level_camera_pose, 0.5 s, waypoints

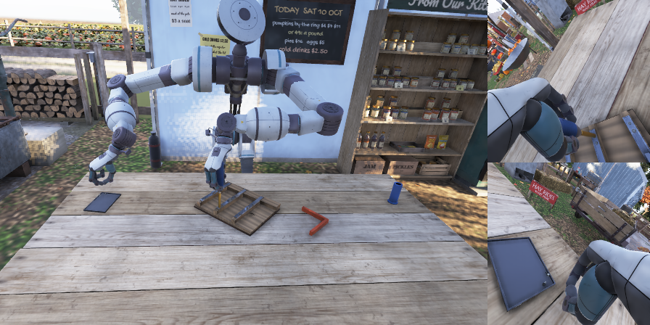R -640 717 1194, -4 100 -2, -88 -4 -48, 0, tips 24 51 133, 28 66 136, 9 55 81. L -72 597 1035, 21 98 3, 40 -12 91, 21, tips 21 -31 153, 34 -74 154, 9 -72 154. Base. Camera 750, 2 43 90, 100 -5 0
R340679548496600498412496452000t500500500i500500500m500500500 L482649509521598503540488591021t500500500i500500500m500500500 B500500500

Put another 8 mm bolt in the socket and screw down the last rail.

R340679548497600498413497451000t501504498i501496498 L482648509521598505530489595006t501473492i497513495m500509496
